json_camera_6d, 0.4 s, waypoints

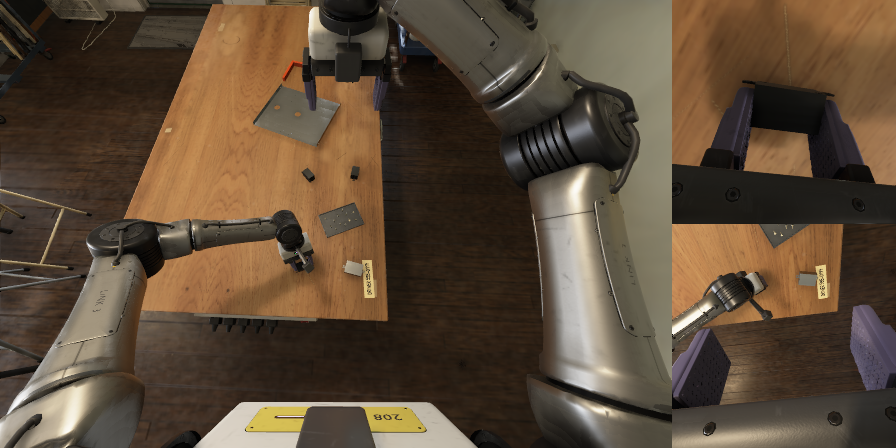R 15 -207 362, 0 37 93, 100 0 0, 94. L -112 126 747, 15 68 72, -93 35 -14, 44. Base. Head 0 69. Camera 778, 0 -36 -93
{"right": {"position": [0.015, -0.207, 0.362], "rotation": [-0.001, -0.928, 0.374, 1.000, 0.000, 0.003], "gripper": 0.094}, "left": {"position": [-0.112, 0.126, 0.747], "rotation": [0.343, 0.644, -0.684, -0.927, 0.349, -0.137], "gripper": 0.044}, "base": [0.000, 0.000, 0.000], "head": [0.002, 1.200]}

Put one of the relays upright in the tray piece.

{"right": {"position": [0.015, -0.207, 0.362], "rotation": [-0.002, -0.928, 0.374, 1.000, -0.001, 0.003], "gripper": 0.094}, "left": {"position": [-0.110, 0.128, 0.737], "rotation": [0.376, 0.878, -0.297, -0.926, 0.349, -0.140], "gripper": 0.034}, "base": [0.000, 0.000, 0.000], "head": [0.003, 1.200]}
